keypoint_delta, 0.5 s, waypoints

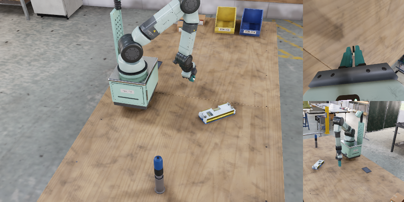R 191 1119 1521, 27 89 37, 45 -46 77, 14. Camera 1183, -3 65 76, 100 5 0

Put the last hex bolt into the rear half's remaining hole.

R514489329550486482518506469
